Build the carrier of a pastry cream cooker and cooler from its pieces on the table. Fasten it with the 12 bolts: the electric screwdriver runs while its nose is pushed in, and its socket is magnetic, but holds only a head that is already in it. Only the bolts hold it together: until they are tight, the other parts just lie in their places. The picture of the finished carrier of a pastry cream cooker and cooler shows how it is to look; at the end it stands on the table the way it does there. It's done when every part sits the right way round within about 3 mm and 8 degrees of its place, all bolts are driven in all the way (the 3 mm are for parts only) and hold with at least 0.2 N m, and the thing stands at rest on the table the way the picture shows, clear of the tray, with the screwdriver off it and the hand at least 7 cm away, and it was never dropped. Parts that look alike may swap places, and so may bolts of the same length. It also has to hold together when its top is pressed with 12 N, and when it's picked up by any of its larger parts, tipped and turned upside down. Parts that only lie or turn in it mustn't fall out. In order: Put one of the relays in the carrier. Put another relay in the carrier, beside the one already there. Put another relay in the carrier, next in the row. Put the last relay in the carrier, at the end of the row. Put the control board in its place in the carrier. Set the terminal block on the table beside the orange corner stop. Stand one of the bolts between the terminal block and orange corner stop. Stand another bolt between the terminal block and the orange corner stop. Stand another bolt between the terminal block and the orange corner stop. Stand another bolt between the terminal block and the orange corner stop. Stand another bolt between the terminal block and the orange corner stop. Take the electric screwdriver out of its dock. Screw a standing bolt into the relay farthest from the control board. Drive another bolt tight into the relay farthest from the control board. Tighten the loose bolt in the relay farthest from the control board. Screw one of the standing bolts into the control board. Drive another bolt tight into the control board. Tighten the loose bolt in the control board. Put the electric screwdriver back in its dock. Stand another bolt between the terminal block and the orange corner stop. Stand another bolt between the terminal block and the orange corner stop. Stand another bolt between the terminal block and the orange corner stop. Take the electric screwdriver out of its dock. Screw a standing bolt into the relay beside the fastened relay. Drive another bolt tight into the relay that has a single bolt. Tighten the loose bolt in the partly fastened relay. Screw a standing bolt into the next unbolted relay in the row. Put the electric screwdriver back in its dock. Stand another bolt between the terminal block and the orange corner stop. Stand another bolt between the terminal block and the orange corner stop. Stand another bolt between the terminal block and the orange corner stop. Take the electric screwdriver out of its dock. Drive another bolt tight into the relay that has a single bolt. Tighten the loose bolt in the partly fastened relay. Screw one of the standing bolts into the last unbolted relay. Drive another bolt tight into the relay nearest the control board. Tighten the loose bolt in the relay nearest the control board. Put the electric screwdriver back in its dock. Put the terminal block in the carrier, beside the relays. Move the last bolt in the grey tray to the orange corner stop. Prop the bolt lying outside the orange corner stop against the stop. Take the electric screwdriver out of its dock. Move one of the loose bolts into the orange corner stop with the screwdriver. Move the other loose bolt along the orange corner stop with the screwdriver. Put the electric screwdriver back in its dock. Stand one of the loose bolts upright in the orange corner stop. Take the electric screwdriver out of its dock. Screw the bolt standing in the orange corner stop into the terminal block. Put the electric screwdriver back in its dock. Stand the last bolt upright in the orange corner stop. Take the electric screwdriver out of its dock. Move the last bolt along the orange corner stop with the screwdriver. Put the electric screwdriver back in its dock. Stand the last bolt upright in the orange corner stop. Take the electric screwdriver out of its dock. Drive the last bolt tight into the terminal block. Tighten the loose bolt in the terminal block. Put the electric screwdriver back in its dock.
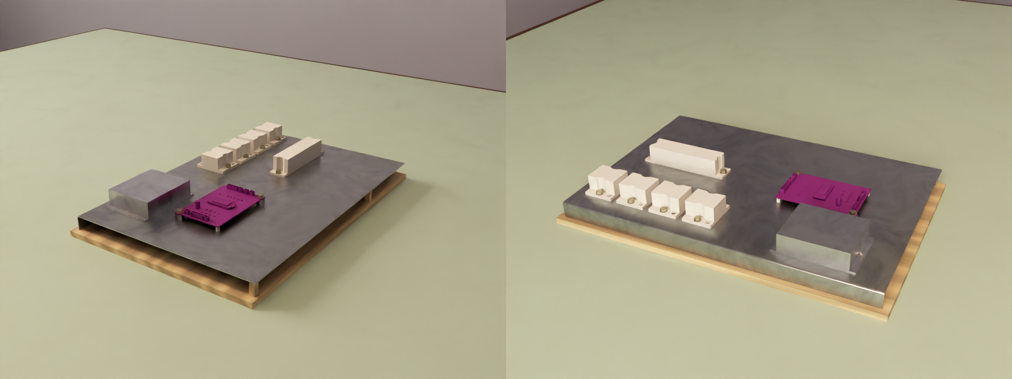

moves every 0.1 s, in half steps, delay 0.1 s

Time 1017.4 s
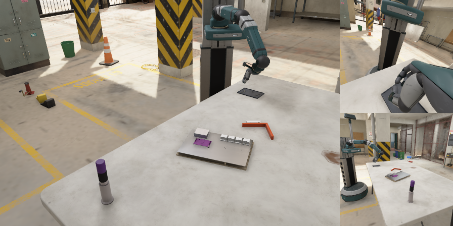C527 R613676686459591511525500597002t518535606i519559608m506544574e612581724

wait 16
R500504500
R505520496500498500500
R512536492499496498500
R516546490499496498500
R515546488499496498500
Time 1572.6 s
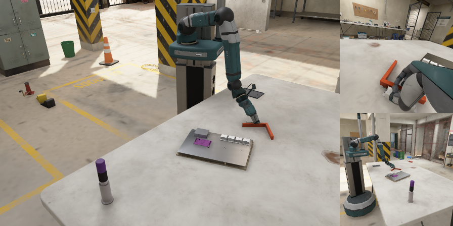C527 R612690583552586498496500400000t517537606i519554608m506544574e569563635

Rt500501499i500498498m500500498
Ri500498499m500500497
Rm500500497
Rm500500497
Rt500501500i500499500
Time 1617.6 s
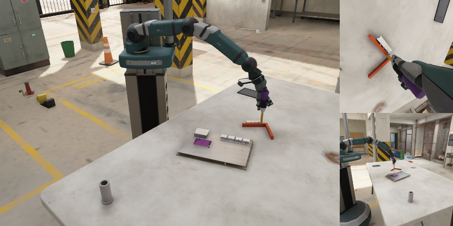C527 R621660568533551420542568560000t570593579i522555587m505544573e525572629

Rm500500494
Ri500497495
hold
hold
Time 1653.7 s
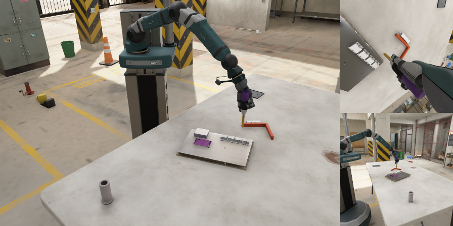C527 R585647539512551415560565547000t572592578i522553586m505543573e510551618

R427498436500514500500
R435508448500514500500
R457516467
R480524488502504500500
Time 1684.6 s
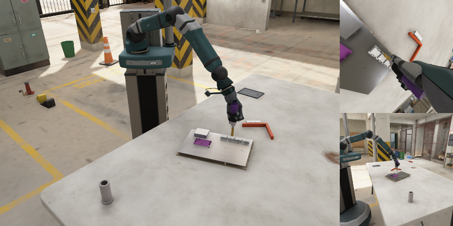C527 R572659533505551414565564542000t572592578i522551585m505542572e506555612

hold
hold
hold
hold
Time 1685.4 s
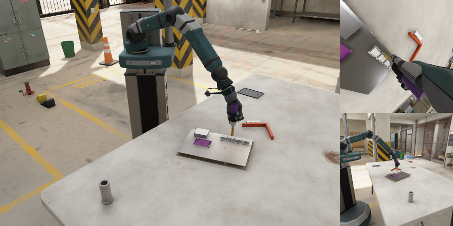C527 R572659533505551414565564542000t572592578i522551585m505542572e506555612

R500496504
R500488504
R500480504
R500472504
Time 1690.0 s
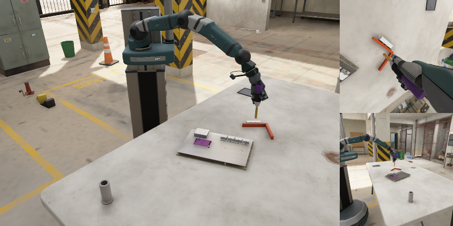C527 R611648566520551417557563552000t572592578i522551585m505542572e519564636

R500500500502500500500 B470501515
R483500479502504500500 B486501504
R470500460502506500500
R475500465502506500500
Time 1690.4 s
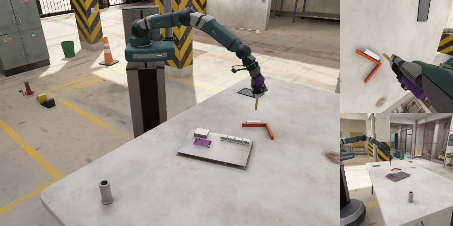C527 R614648581522551417556563554000t572592578i522551585m505542572e522564653

hold
R501496508
hold
R498500500
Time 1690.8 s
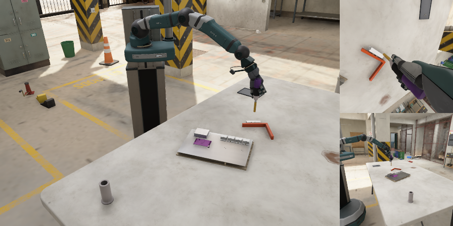C527 R612648578521551417557563553000t572592578i522551585m505542572e521564651

R498498498
hold
R498498500
B500500500
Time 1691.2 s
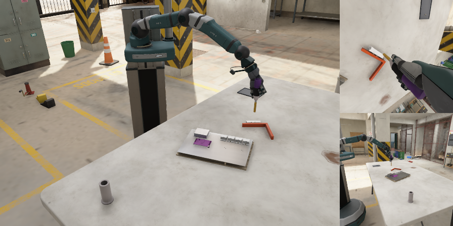C527 R612648578521551417557563553000t572592578i522551585m505542572e521564651

R500498502
hold
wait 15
R501514506
R502540512
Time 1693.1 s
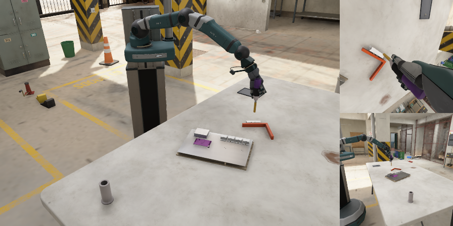C527 R612648578521551417557563553000t572592578i522551585m505542572e521564651

R502554512500498500500
R501554506
R500542502
R500530500
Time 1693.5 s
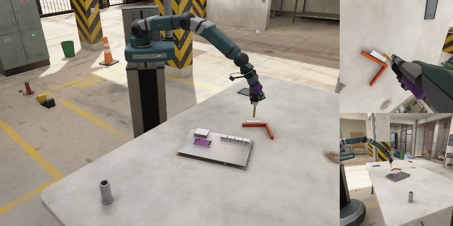C527 R612659579521551417556563553000t572592578i522551585m505542572e523570651

R500516502
hold
hold
hold
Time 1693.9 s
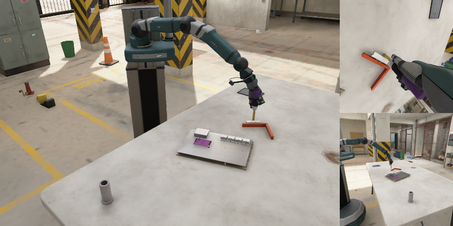C527 R612663579521551417556563553000t572592578i522551585m505542572e523573650

hold
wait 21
R500498500
R499498496502502498500
R497498493
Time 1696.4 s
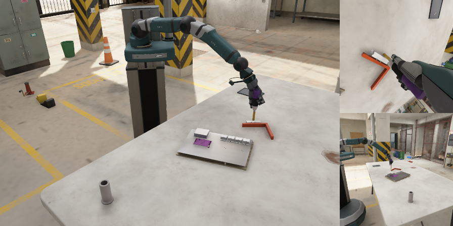C527 R612663578521551417557563553000t572592578i522551585m505542572e523574650

R499498496
hold
hold
hold
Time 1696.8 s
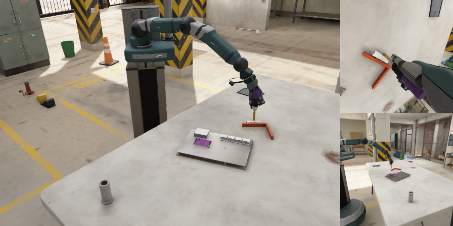C527 R612663578521551416557563553000t572592578i522551585m505542572e523574650

R500496502500500500500
hold
R500498502
hold
hold
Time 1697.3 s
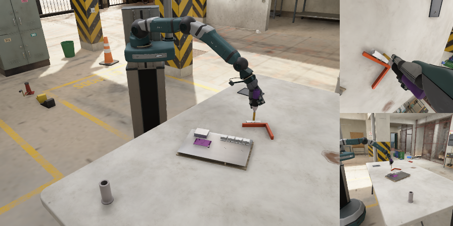C527 R612663578521551416557563552000t572592578i522551585m505542572e523574650

hold
hold
hold
hold
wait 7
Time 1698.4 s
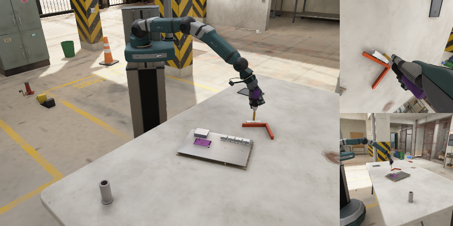C527 R612663578521551416557563552000t572592578i522551585m505542572e523574650

R500498500
R500498498
hold
hold
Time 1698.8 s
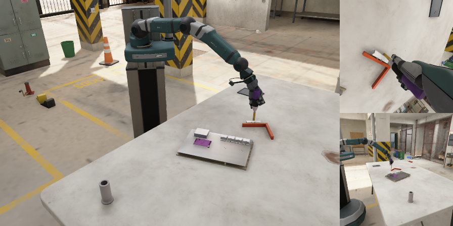C527 R612663577521551416557563552000t572592578i522551585m505542572e523574650

hold
hold
hold
hold
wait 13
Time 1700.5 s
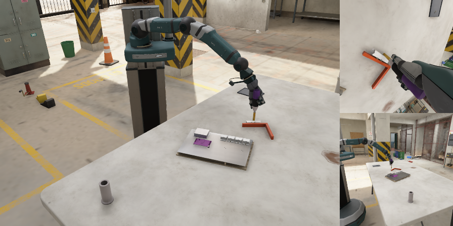C527 R612663577521551416557563552000t572592578i522551585m505542572e523575650

R499498504
R499498506
R499498508
R499496508
R501492506
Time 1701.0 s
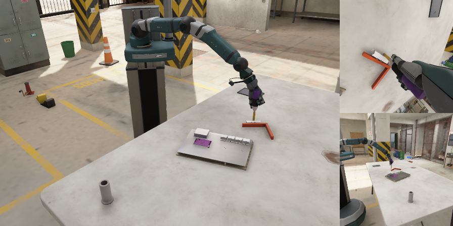C527 R611663578521551416557563553000t572592578i522551585m505542572e523574650

R501486504
R499480504
R498472502
R498468498
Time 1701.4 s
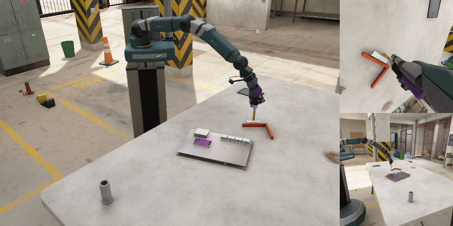C527 R611660579521551417557563553000t572592578i522551585m505542572e522570650

R500476498
R502488500
R502494502
R500496502
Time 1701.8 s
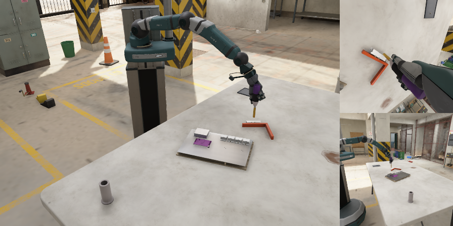C527 R612656578521551416557563553000t572592578i522551585m505542572e522568650

hold
hold
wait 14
R497492493
R493488483500502500500
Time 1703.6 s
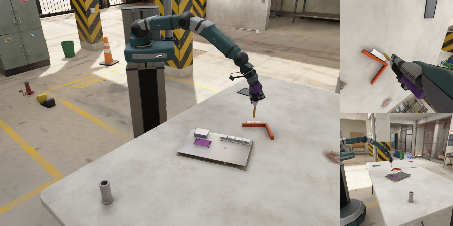C527 R611655577521551416557563552000t572592578i522551585m505542572e522568650

R495496483
R498508489502502500500
R499508496
hold
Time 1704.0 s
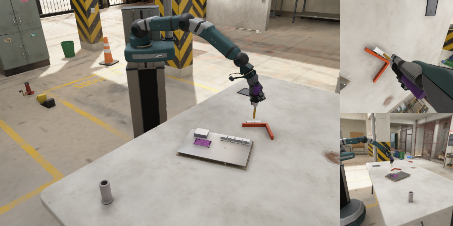C527 R611656574519551416558563552000t572592578i522551585m505542572e521570649

hold
hold
hold
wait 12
R500502498
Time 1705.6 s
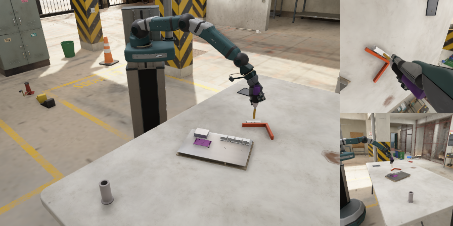C527 R610656574519551416558563552000t572592578i522551585m505542572e521570649

R501504492
R504506490
R503504492
R503506494500500500500
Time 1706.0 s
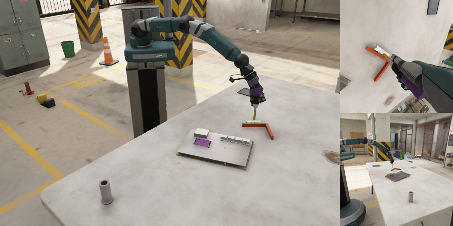C527 R611657572519551416558563551000t572592578i522551585m505542572e522574648

R503504496
R500506500
R500506502
hold
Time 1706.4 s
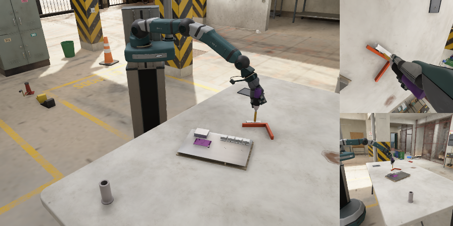C527 R611659571519550416558563551000t572592578i522551585m505542572e522577648

R499500504
R499500504
R500500502
hold
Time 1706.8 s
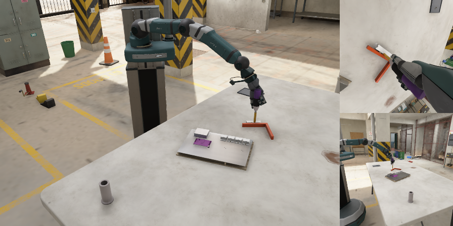C527 R611660571519550416558563551000t572592578i522551585m505542572e522576648

hold
hold
hold
hold
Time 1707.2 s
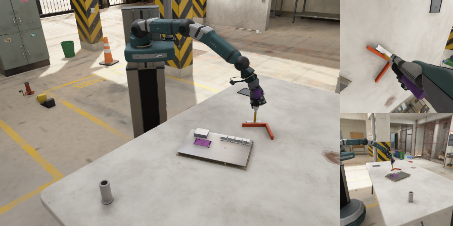C527 R611660571519550416558563551000t572592578i522551585m505542572e522577648

hold
hold
hold
hold
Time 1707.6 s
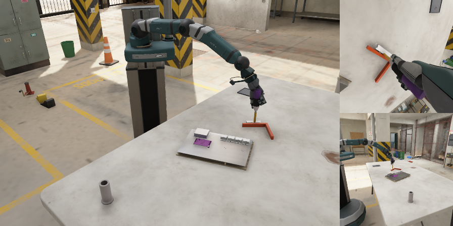C527 R611660571519551416558563551000t572592578i522551585m505542572e522577648

hold
hold
hold
R496500499
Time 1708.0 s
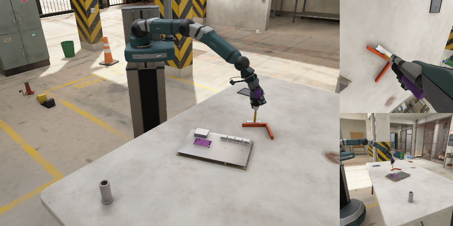C527 R611660571519551416558563551000t572592578i522551585m505542572e522577648

R494500499502502500500
R496500497
R500498498
R506498499
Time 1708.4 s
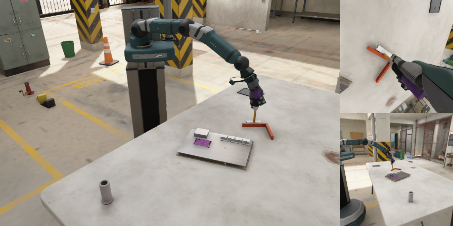C527 R610660571518551416558563551000t572592578i522551585m505542572e522577647

R511498498
hold
R500498500
R494498501
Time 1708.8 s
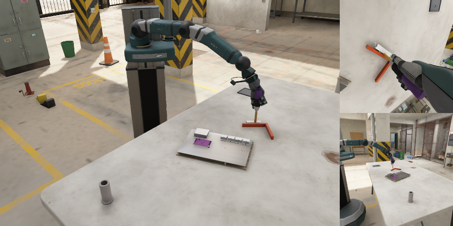C527 R612660571518551416558563551000t572592578i522551585m505542572e522579647

R489498502
hold
R500498500500500500500
R506498499
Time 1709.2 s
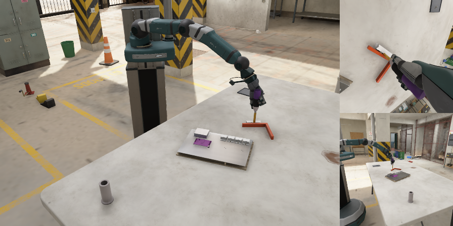C527 R610660571518551416559563551000t572592578i522551585m505542572e522577647

R510498500
hold
R500496500
R494496501
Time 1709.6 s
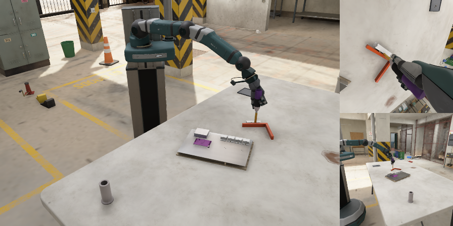C527 R612660570518551416558563551000t572592578i522551585m505542572e522579647

R490498500
hold
R500498502
R506498501
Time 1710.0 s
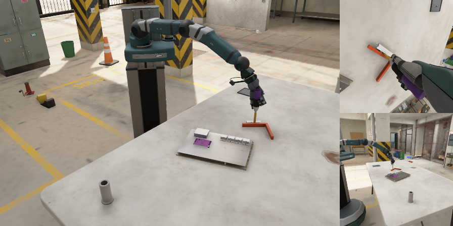C527 R610660570518551416559563551000t572592578i522551585m505542572e522578647

R508498501
R506500501
R500498500
R494498501
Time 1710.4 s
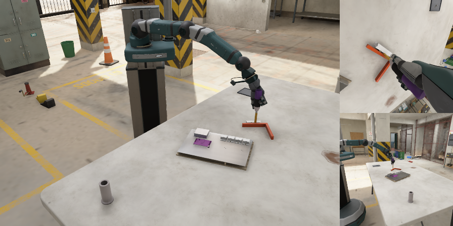C527 R612660570518551416559563551000t572592578i522551585m505542572e522580647

R492498501
hold
R500498498
hold
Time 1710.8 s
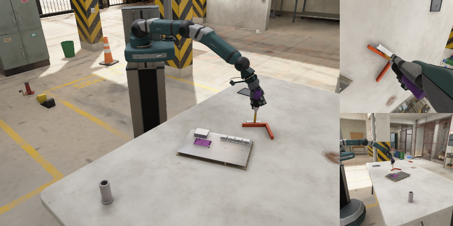C527 R611660570518551416559563551000t572592578i522551585m505542572e522578647

R500498498
hold
hold
hold
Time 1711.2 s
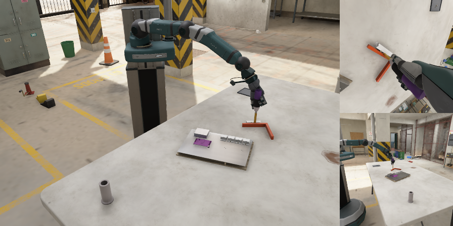C527 R611660570518551416559563551000t572592578i522551585m505542572e522579647

hold
hold
hold
hold
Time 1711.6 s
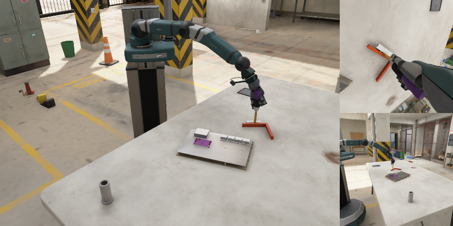C527 R611660570518551416559563551000t572592578i522551585m505542572e522579647

hold
hold
hold
hold
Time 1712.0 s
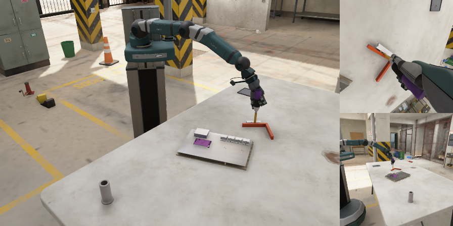C527 R611660570518551416559563551000t572592578i522551585m505542572e522579647

hold
R498498498
R498498500
R499496504
R501494506
